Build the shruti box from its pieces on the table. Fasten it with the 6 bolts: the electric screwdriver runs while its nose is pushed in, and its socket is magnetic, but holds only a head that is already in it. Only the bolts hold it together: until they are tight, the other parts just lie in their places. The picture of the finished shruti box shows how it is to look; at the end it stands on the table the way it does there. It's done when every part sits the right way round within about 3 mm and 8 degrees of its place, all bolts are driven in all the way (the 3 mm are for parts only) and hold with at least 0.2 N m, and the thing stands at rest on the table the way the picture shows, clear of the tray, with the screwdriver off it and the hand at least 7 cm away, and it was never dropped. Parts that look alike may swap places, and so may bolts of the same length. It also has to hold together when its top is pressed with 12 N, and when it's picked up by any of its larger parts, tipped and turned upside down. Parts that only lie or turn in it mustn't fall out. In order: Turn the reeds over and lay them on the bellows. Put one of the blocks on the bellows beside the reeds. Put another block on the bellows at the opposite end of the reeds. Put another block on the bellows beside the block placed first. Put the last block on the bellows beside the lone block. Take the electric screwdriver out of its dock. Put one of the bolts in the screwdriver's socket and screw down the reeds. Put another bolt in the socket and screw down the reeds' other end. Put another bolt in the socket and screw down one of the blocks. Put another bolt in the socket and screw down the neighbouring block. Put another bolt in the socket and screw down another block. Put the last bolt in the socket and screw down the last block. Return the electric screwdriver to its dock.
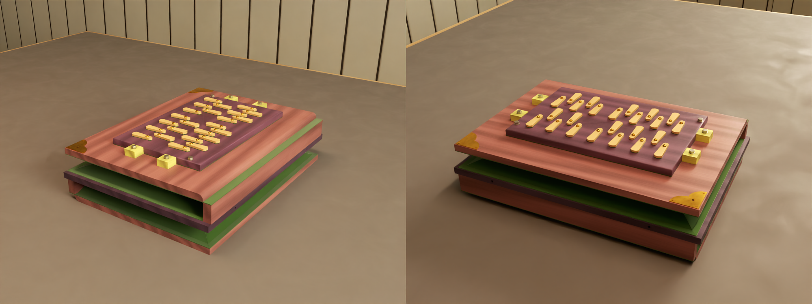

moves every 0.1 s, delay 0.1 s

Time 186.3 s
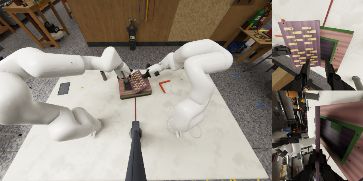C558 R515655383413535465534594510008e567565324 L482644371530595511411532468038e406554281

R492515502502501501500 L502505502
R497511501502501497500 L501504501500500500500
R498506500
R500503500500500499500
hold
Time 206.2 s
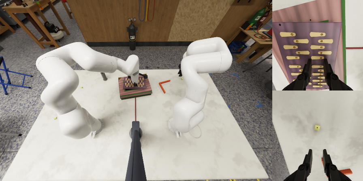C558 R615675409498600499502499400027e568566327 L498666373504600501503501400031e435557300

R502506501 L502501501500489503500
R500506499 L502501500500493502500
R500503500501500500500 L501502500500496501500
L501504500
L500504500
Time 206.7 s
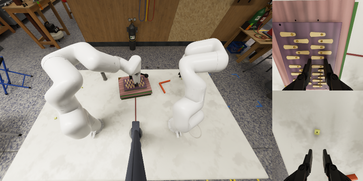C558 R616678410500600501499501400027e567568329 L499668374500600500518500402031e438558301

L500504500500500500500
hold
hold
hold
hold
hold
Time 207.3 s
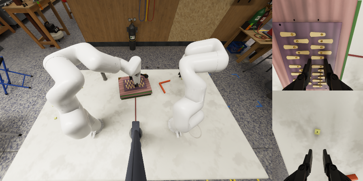C558 R616678410500600501500501400027e567568328 L499669374501600500518500402031e439559301

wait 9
L499500501500499500500
L497500502
L497501501
L499501500
L500502500
L500502500
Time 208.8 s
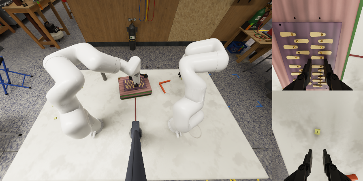C558 R616678410500600501500501400027e567568328 L498670374501600500519500402031e439559302

L500502500
L500503500
L500499500
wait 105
L500500500500500500514
L500500500500500500508
hold
hold
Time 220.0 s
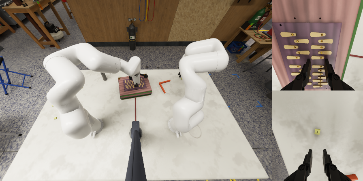C558 R616678410500600501500501400027e567568328 L498670374501600500519500402040e439559302

R501500500500497500500 L499497500
R502501501500492500500 L499489500
R505502502499485500500 L495479500500499500488
R507503502499477500500 L487471499499498501500
R510504501499470501500 L473474498498496501500
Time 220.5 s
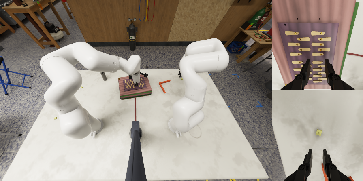C558 R617678410500600500512500401027e569568329 L497665374501600500519500402033e436558300

R511504502498466501500 L459483499497493501500
R511505503498464501500 L448494499496492503500
R510507503498464502500 L448496497496492503500
R511507502499465502500 L449496497496492502500
R510508502499465502500 L448497497496491502500
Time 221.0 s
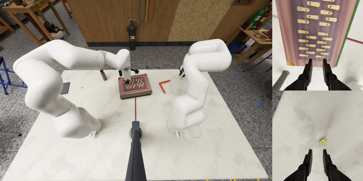C558 R623681411499600496568498427027e575570333 L476657373498600495531496405027e423554294

R510509502499467502500 L449496498496492503500
R510508502499470502500 L449496498496492503500
R507508502500478502500 L449497498496491503500
R503511501500487501500 L448498497496491503500
R501512500500494501500e499507507 L449498498496492504500
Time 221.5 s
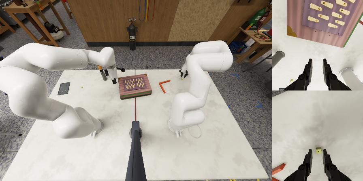C558 R628685413498600494597500476027e581573337 L447656372495599488546491412027e412553288

R501511500 L449500499496492504500
R501509500 L449502499496491504500
L449505500497490504500
L449508501497490505500
L448510501496490505500
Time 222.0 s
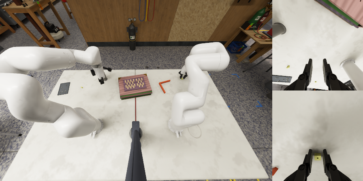C558 R628691413498600494598501481027e581575339 L420656371492598480561489421027e409553286

L451512502496490505500
L450516503496490505500
L453518504497491506500
L453520504497490506500
L455521505497490506500e518509538
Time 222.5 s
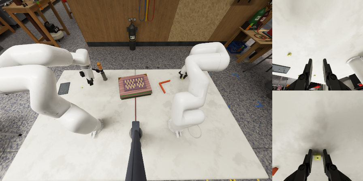C558 R628690413498600494598501481027e581575339 L392664372488595471576490435027e414554297

L454523504497489506500
L455523505497490507500
L455522504497490507500
L461521505498491506500
L466518504499493505500
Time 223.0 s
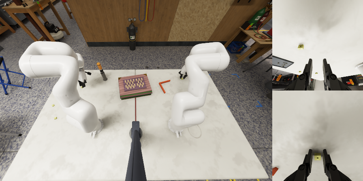C558 R628690413498600494598501481027e581575339 L367676374484591462588495452027e422562319

L478514503499496504500
L489509501
L497505501500499501500
L499504501
hold
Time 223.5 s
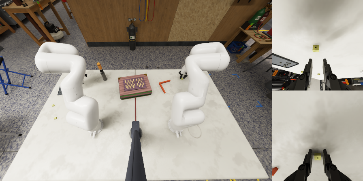C558 R628690413498600494598501481027e581575339 L356682376482589458591500460027e421569330

hold
hold
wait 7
R500500500500500500473
hold
hold
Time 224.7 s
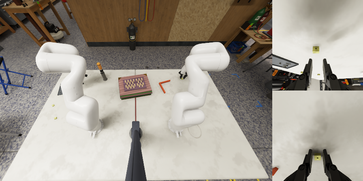C558 R628690413498600494598501481027e581575339 L356683376482589458591500460027e421569330

hold
hold
hold
hold
hold
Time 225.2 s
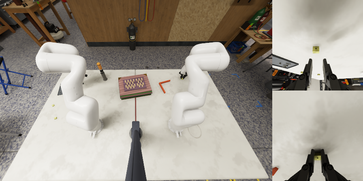C558 R628691413498600494598501481016e581575339 L356683376482589458591500460027e421569330

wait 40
R500494500
R500487500
R499473501
R498462500499499500500
R490455499499495504500
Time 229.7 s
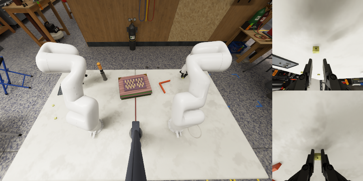C558 R628685412498600494598501481016e581573336 L356683376482589458591500460027e421569330

R479457496499488510500
R466468493500481517500
R455479491501476522500
R449485488503473525500
R447487489505472526500
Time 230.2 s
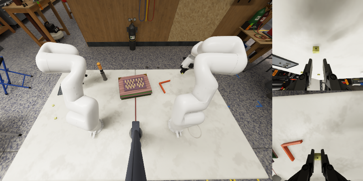C558 R614665410478597492597522507016e583565326 L356683376482589458591500460027e421569330

R448488489508473527500
R446490489510474528500
R447491489512476528500
R448494489514478527500
R449498489516480527500
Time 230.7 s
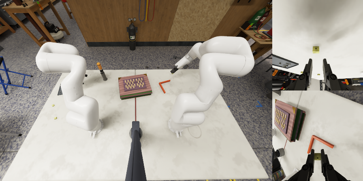C558 R586659404441579485562556555016e587564324 L356683376482589458591500460027e421569330

R448500489518480529500
R448503489520482529500e501507511
R449506489521485528500
R448508488522488528500
R450509488523490528500
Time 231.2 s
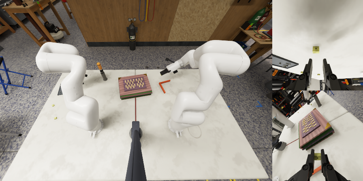C558 R558659398414548482508548587016e588566327 L356683376482589458591500460027e421569330

R453509490523493527500
R454509490522494526500
R464507492517497520500
R477503496512499513500
R489502499507500507500
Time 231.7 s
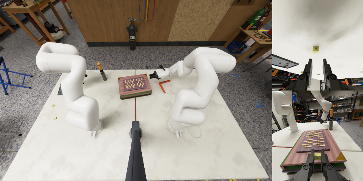C558 R534664392403512481482507598016e589574337 L356683376482589458591500460027e421569330

hold
R500500500
hold
hold
hold
hold
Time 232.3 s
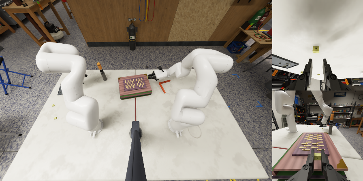C558 R531664392402507481481500598016e589576339 L356683376482589458591500460027e421569330

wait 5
R500501500
R500503500
R501505501
R501505501
R501505500500499500500
R500506500
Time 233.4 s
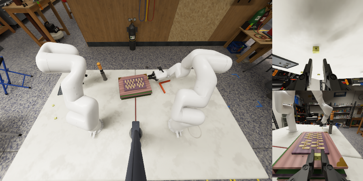C558 R531666392402507481481500598016e589577340 L356683376482589458591500460027e421569330

R500506500
R500505500
R500504500
R500504500
R499505500
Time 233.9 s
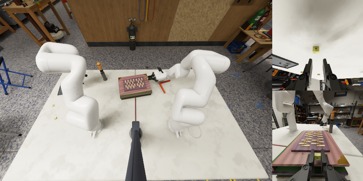C558 R531669392402507480480500598016e590579341 L356683376482589458591500460027e421569330

R499505500
R500504500
R500503501
R500504500
R500504500
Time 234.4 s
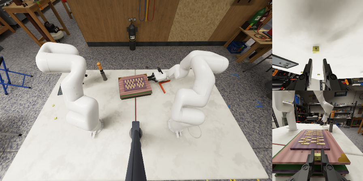C558 R531671392402507481480500598016e590580343 L356683376482589458591500460027e421569330

R500500500
hold
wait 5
R500500500500500500515
R500500500500500500509
hold
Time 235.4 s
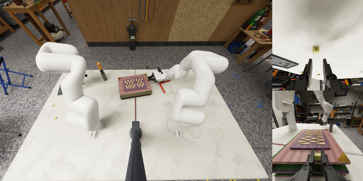C558 R531671392402507481480500598016e590580343 L356683376482589458591500460027e421569330

hold
hold
R503495500
R506490501500500498500
R505488501502500489500
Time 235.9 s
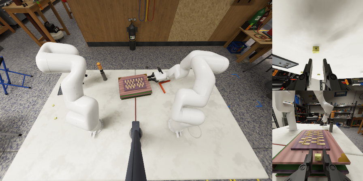C558 R532670392402507481480500598025e590580342 L356683376482589458591500460027e421569330

R499490500504500479505
R493492499506499471500
R493495498506500467500
R493494499507500466500
R493497498507500465497
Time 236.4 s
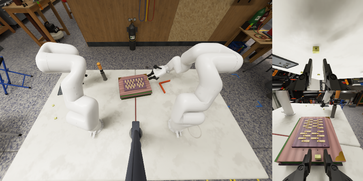C558 R530666392416552483481501598030e582564326 L356683376482589458591500460027e421569330

R494499499507500465500
R493500499507499464500
R493501499508499464500
R493503499507499466500
R493503500507500467500
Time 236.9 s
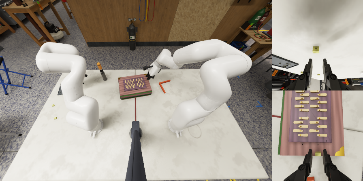C558 R527666391464593492480501598027e575557308 L356683376482589458591500460027e421569330

R494503499507500469500
R495503499505500477500
R496502500504499484500
R500501501502500491500
hold
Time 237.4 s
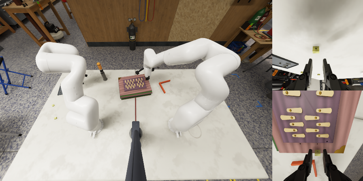C558 R525667391505600501480500598027e569557308 L356683376482589458591500460027e421569330

hold
hold
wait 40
R500501500
R500502499500499500500
R500504498
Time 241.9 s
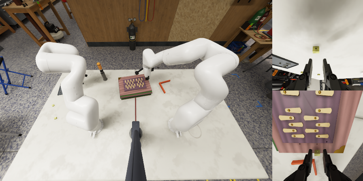C558 R525667391506600501480500598027e569558309 L356683376482589458591500460027e421569330

R499507499500499500500
R499510500
R500510499
R500507500
R500504500
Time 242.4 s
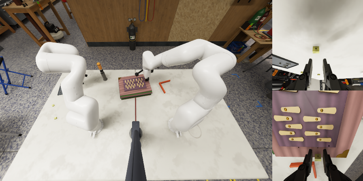C558 R525671391507600501479500598027e568558310 L356683376482589458591500460027e421569330

hold
hold
R500500500500500500473
hold
hold
hold
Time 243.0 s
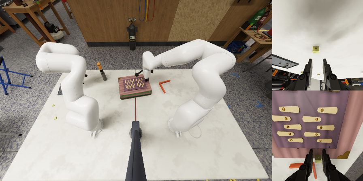C558 R525672391507600501479500598019e568559311 L356683376482589458591500460027e421569330

hold
hold
hold
hold
hold
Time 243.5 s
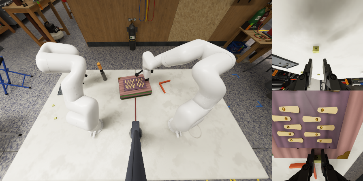C558 R525672391507600501479500598016e568559311 L356683376482589458591500460027e421569330

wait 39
R500499500
R500494500
R500489501499500502500
R499489501498500510500
R500493499496500519500
R499495499494500527500
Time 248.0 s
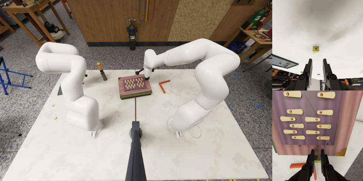C558 R524668391497600499479500598016e569558309 L356683376482589458591500460027e421569330

R499495499493501533500
R500495500493501536500
R499496500493501536500
R498498500492500536500
R500500500492500537500
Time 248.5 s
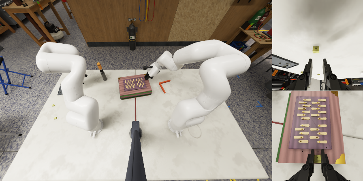C558 R524666390442580488480500598016e575557310 L356683376482589458591500460027e421569330

R500502501493501537500
R500504501493501536500
R501504501493500535500
R501504500494500532500e517534544
R501504500495501525500
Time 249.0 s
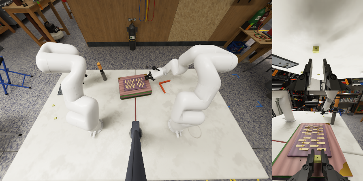C558 R524667391406528481480500598016e583568330 L356683376482589458591500460027e421569330

R501503500496501516500
R501501501498500509500
hold
hold
hold
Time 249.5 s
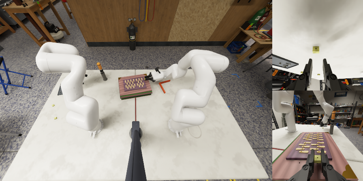C558 R524668391402507481480500598016e587578341 L356683376482589458591500460027e421569330

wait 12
R500502500
R499504500
R500505500
R500504500
R501505500
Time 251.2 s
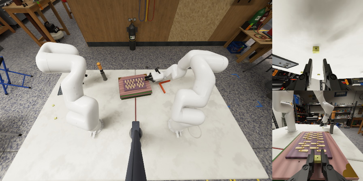C558 R524669391402507481480500598016e588578341 L356683376482589458591500460027e421569330

R500505500
R500504500
R500502500
R500502500
R500504500
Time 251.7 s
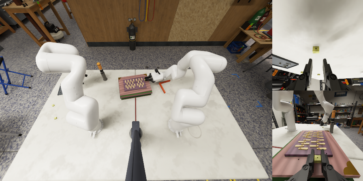C558 R524671391402507481480500598016e588580343 L356683376482589458591500460027e421569330

R500500500
hold
hold
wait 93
R500500500500500500514
R500500500500500500509
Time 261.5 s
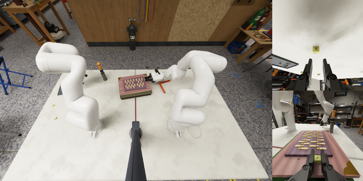C558 R524671391402507481481500598016e588580342 L356683376482589458591500460027e421569330

hold
hold
R500499500 L500500501501500500500
R502493500 L501500503504500498500
R505485500499500499525 L502500506508500496500
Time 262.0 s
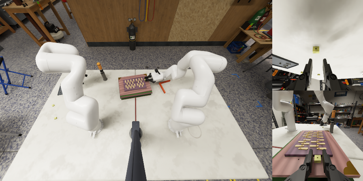C558 R524671391402507481481500598025e588579342 L356683376482589459591500460027e421569330

R509475500494501495500 L503501511515500493500
R513470498488502490500 L505503514520500491500
R515473496481503485500 L504505513520500492500
R515480492475505481500 L504508511516500493500
R515481492474507479500 L502510506510500495500
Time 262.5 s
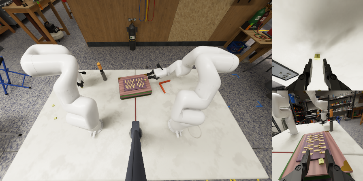C558 R529659390403517481485520597042e587569331 L358684381493599484591500459027e416564322

R515480493474509479500 L500511502505500498500
R515482492474510480500 L501511501
R516480493476512480500 L500509500
R517481492476514479500
R517481493476515479500 L501502500
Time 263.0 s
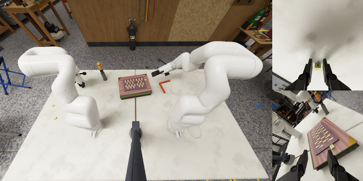C558 R538648386412544483518563576050e583557311 L359690383498600493591500459027e414564323

R516482493477517480500
R516481494479519480500
R516482493480520480500
R516483492481521480500
R516483492482523480500
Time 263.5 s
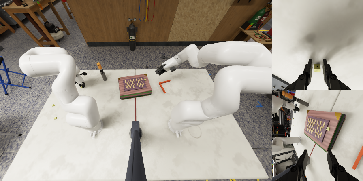C558 R547638382428568487562571532050e582553293 L359690383498600494591500459027e414565324

R516483492483524480500
R516484493485525481500
R516484493486526481500
R516485493488526482500
R516484493490528482500
